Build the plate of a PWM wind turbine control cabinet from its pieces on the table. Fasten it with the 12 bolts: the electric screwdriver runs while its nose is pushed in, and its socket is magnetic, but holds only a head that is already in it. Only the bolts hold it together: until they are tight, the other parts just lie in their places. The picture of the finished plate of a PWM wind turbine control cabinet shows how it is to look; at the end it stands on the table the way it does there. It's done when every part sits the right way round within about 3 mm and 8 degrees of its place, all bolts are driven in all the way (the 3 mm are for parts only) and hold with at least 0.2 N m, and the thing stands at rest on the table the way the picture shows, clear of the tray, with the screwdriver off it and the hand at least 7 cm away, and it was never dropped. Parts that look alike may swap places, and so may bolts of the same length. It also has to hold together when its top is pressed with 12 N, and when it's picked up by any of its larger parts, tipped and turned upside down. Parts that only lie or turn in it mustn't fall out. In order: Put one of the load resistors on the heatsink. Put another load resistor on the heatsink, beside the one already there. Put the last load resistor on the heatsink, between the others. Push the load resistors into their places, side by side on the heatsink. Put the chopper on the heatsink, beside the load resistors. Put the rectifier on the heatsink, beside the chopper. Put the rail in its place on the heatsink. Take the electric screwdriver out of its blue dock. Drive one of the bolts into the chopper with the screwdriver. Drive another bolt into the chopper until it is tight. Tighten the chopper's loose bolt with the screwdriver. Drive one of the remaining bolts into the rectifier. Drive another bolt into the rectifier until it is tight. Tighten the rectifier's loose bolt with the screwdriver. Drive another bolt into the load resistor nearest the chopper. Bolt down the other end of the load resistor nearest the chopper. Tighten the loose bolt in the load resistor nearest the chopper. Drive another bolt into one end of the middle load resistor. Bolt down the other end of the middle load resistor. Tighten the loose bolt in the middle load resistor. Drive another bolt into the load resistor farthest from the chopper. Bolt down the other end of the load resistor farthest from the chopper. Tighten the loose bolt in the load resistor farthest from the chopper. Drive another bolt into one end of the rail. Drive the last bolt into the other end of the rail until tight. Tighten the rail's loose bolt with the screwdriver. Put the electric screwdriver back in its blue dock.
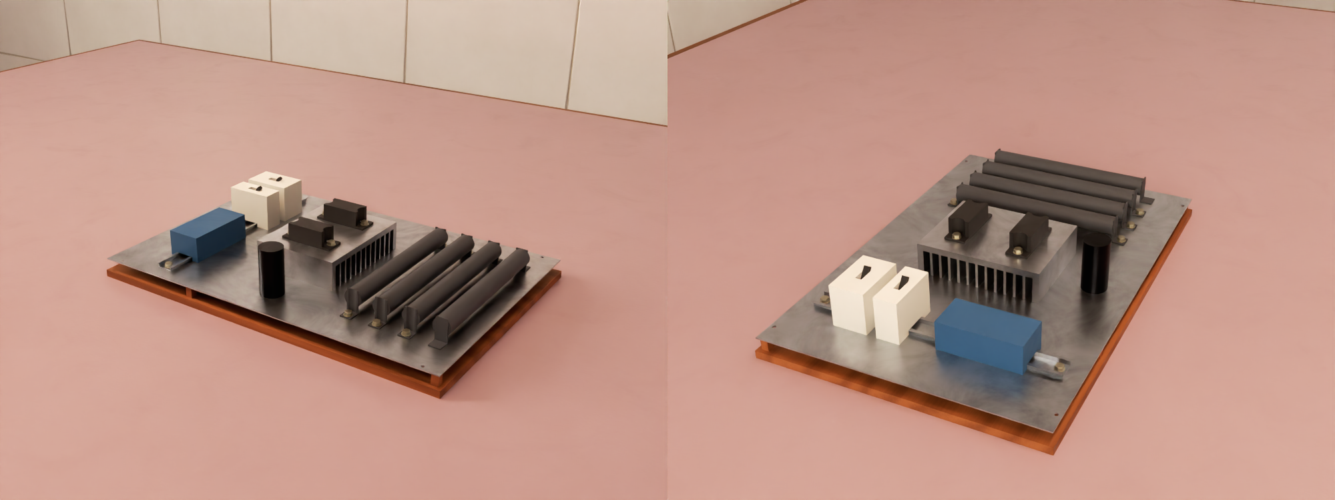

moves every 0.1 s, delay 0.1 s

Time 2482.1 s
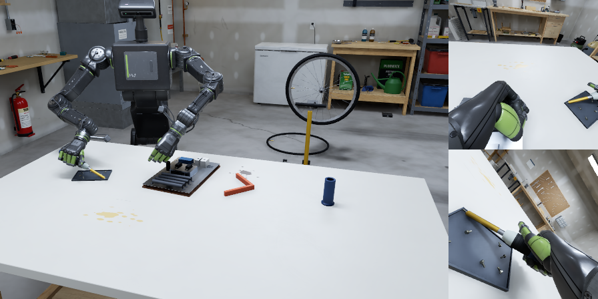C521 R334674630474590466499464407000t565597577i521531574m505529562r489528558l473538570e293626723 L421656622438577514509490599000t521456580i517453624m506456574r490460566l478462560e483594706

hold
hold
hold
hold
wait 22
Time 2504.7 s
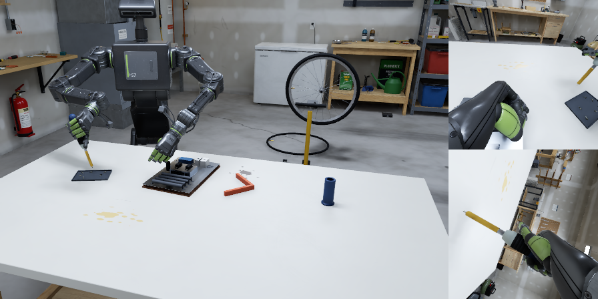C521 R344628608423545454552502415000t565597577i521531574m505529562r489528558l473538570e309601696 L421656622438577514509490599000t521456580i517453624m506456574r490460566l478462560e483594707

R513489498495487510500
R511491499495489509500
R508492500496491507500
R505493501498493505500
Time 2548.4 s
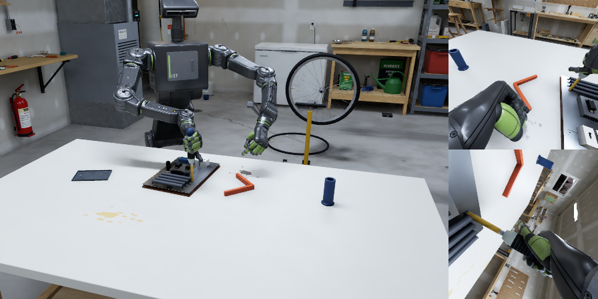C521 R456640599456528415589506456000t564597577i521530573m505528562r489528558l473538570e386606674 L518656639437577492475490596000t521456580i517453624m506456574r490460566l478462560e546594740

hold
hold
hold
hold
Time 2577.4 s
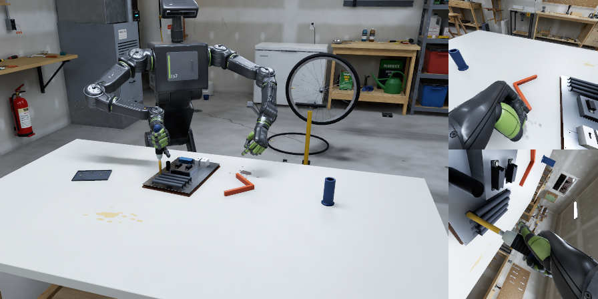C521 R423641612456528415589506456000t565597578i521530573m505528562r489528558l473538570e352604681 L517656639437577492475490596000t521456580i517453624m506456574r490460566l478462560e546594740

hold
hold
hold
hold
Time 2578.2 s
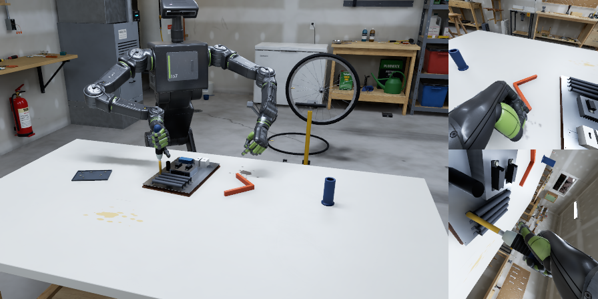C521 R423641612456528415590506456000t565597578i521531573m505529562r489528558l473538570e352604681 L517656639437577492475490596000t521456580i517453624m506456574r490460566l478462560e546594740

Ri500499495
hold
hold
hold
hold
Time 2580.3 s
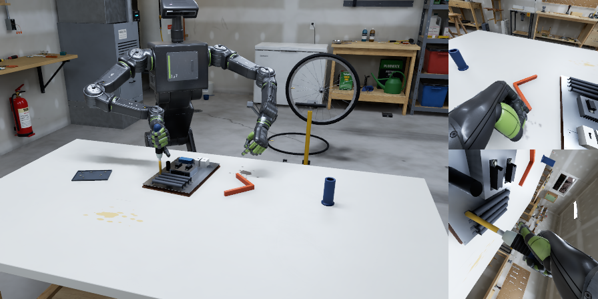C521 R423640613456528415589506456000t565597578i521530573m505528562r489528558l473538570e352604681 L517656639437577492475490596000t521456580i517453624m506456574r490460566l478462560e546594740

R501492503
R501490503
R500488502
R500484501e500491496
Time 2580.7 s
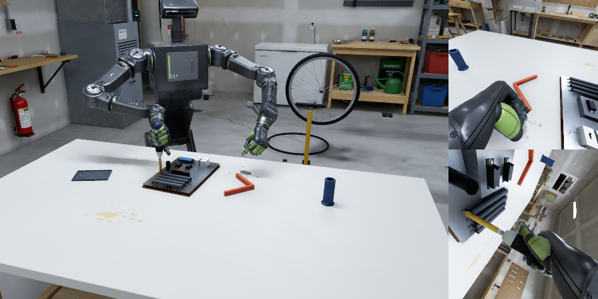C521 R423638613456527415589506455000t565597578i521530573m505528562r489528558l473538570e352603681 L517656639437577492474490596000t521456580i517453624m506456574r490460566l478462560e547594740

R500486500
R500492500
R500497501
hold
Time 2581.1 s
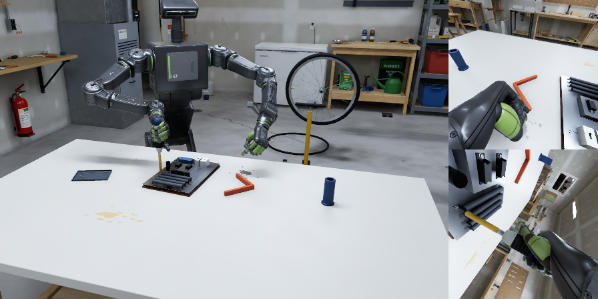C521 R423634613456527415589506455000t565597578i521530573m505528562r489528558l473538570e351601680 L517656639437577492474489596000t521456580i517453624m506456574r490460566l478462560e547594740

hold
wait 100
R501495501500499500500
R504488500500496500500
R507485499500491500500
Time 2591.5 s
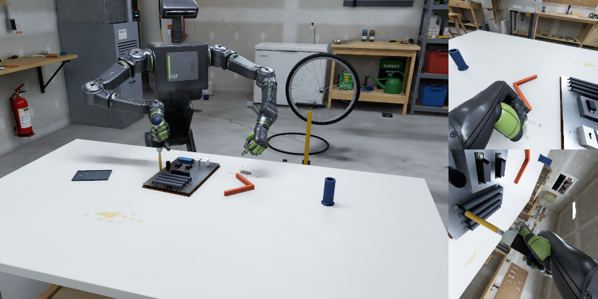C521 R423633613457527414590506457000t565597578i521530573m505528562r489528558l473538570e351600680 L517656639437577492475490596000t521456580i517453624m506456574r490460566l478462560e547594740

R511486499500487500500
R513488498501485499500
R514489497501483499500
R515492497500482500500
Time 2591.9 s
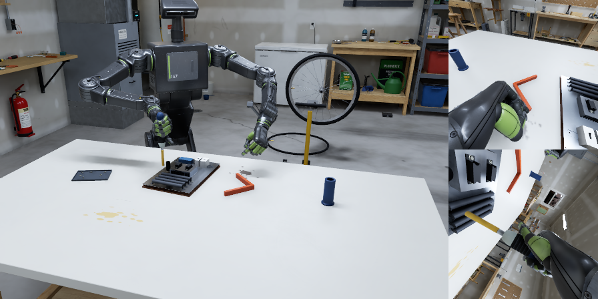C521 R429627611474527407597506475000t565597578i521530573m505528562r489528558l473538570e347597680 L517656639437577492475490596000t521456580i517453624m506456574r490460566l478462560e547594740

R515493497500482500500
R515493498501483500500
R514493499501483500500
R514494500500483499500
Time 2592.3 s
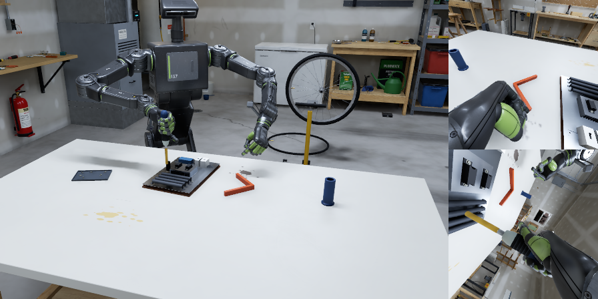C521 R437625609499527404600506501000t565597578i521530573m505528562r489528558l473538570e345593681 L517656639437577492474490596000t521456580i517453624m506456574r490460566l478462560e547594740

R512495500500484499500
R510495499500487500500
R509495499501490500500
R507497501501493500500
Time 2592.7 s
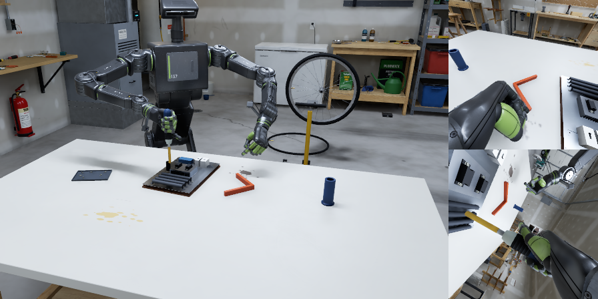C521 R443624608520526406597506522000t565597578i521530573m505528562r489528558l473538570e344590681 L517656639437577492475490596000t521456580i517453624m506456574r490460566l478462560e547594740

R503498501
hold
hold
hold
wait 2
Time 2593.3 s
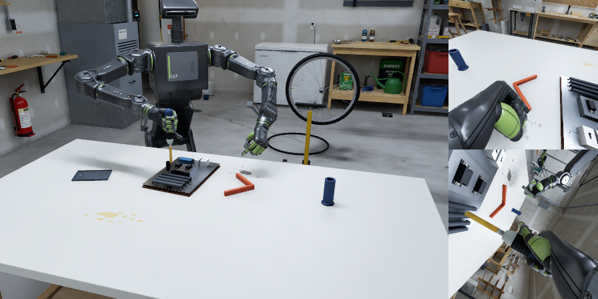C521 R444623608524527407596506526000t565597578i521530573m505528562r489528558l473538570e344589680 L517656639437577492474490596000t521456580i517453624m506456574r490460566l478462560e547594740

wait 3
B498494492
B494482478
B489469461
B484458448
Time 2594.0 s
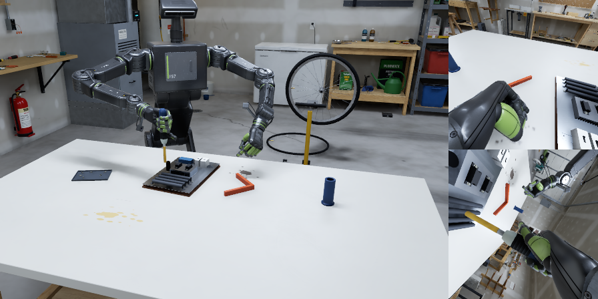C521 R434623608519527406597507522000t565597578i521530573m505528562r489528558l473538570e338589682 L508656636436577494479489597000t521456580i517453624m506456574r490460566l478462560e542594737

B481451439
B480447435
B480449436
B482454442
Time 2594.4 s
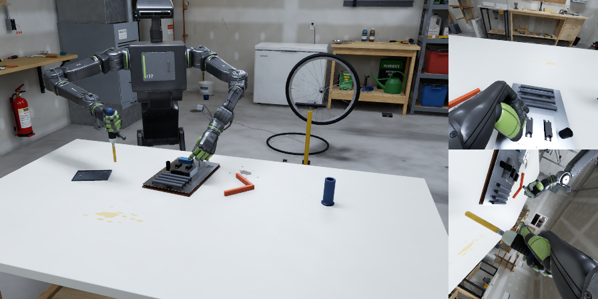C521 R376623610502527404600505503000t565597578i521530573m505528562r489528558l473538570e301589701 L455655624437577506497490599000t521456580i517453624m506456574r490460566l478462560e512594718

B486463453
B490474467
B495487483
hold
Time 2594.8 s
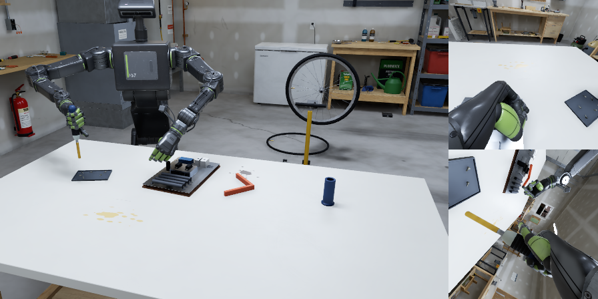C521 R340623619490527404599505491000t565597578i521530573m505528562r489528558l473538570e274589720 L420655623438578514510490599000t521456580i517453624m506456574r490460566l478462560e485594707

hold
hold
hold
hold
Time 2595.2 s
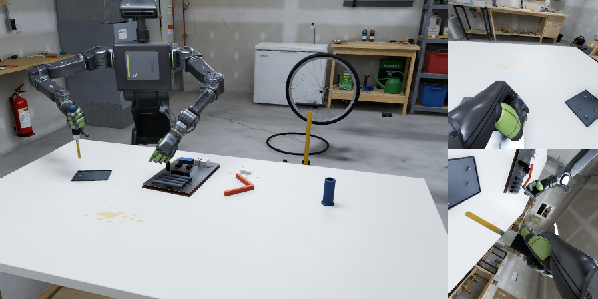C521 R342623618490527404599506491000t565597578i521530573m505528562r489528558l473538570e273589721 L422656622438577514510489599000t521456580i517453624m506456574r490460566l478462560e483594707

hold
hold
hold
hold
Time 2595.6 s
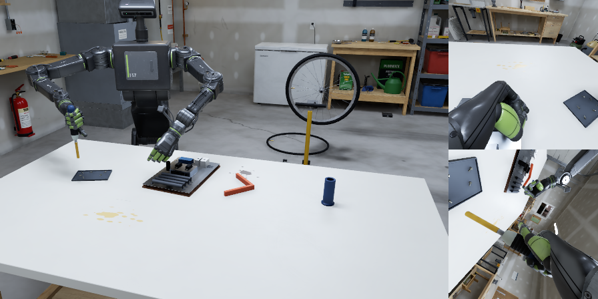C521 R340623619490527404599506491000t565597578i521530573m505528562r489528558l473538570e273589721 L420656622438577514510490599000t521456580i517453624m506456574r490460566l478462560e483594706

hold
hold
hold
hold
hold
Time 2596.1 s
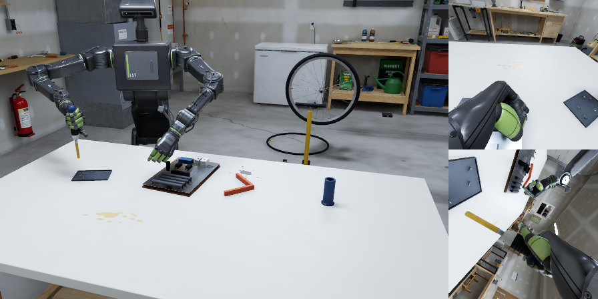C521 R341623619490527404599506491000t565597578i521530573m505528562r489528558l473538570e273589721 L421656622438577514510490599000t521456580i517453624m506456574r490460566l478462560e483594706

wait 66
R500499501500501500500
R499500501500505500500
R499501501501509500500
R499503501501513500500
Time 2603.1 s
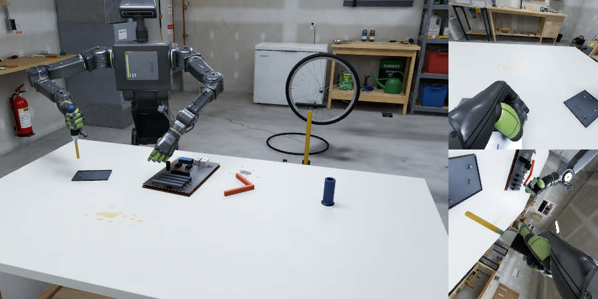C521 R340624618485527405599506486000t565597578i521530573m505528562r489528558l473538570e273590721 L421656622438577514510490599000t521456580i517453624m506456574r490460566l478462560e483594706

R499503501500516500500
R498503502500518500500
R498503502500519500500
R497503502501519500500
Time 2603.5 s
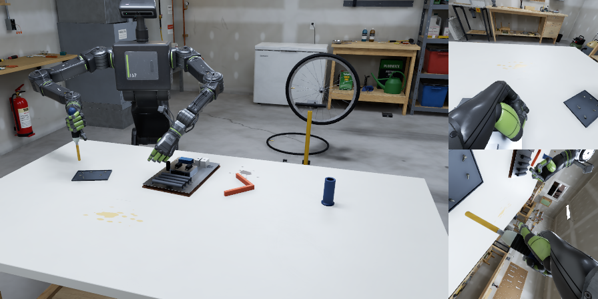C521 R338626619462527411592506462000t565597578i521530573m505528562r489528558l473538570e277595718 L421656622438577514510490599000t521456580i517453624m506456574r490460566l478462560e483594706

R497503502501519500500
R498503502500519501500
R499504503500519501500
R499504503500519500500
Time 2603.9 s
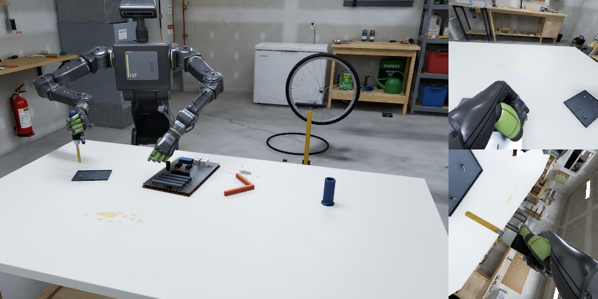C521 R336628620439527426578506438000t565597578i521530573m505528562r489528558l473538570e284600713 L421656622438577514510490599000t521456580i517453624m506456574r490460566l478462560e483594706

R499503504500518500500
R498502504500519500500e525507485
R499502504500519500500
R499502504500519500500
